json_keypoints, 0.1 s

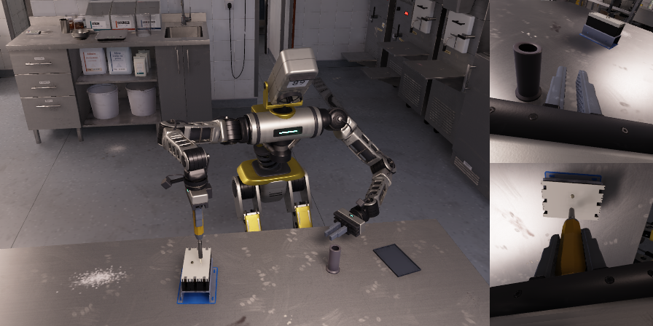R 492 -425 1031, 0 -1 -100, -100 -4 0, 28. L 458 44 848, 36 -92 -15, -93 -36 0, 15. Base. Camera 1625 -582 1864, -84 23 -49, 26 97 0
{"right": {"points": [492.2, -423.8, 1150.8, 516.2, -424.0, 1030.8, 468.4, -425.9, 1030.8]}, "left": {"points": [414.8, 154.9, 865.6, 441.5, 37.9, 848.2, 474.4, 50.8, 848.1]}, "base": [0.0, 0.0, 0.000]}

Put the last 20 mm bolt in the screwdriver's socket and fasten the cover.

{"right": {"points": [492.4, -424.1, 1149.8, 502.3, -424.7, 1029.8, 482.3, -425.5, 1029.8]}, "left": {"points": [414.5, 155.0, 865.6, 441.3, 38.0, 848.3, 474.2, 50.8, 848.2]}}
